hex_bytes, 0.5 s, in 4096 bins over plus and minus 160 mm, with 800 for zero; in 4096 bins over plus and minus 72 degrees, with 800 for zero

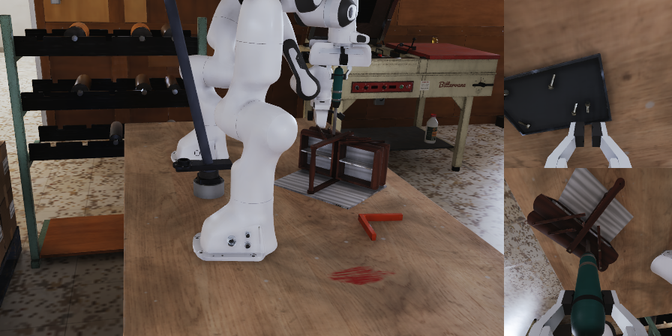R 295 305 1749, 0 100 -1, -100 0 4, 31. L 312 634 2248, 0 100 0, -4 0 -100, 8. Camera 674, 1 34 94, 100 -3 0

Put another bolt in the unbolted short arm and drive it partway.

800800800800800800FEE800800800800800800E2C
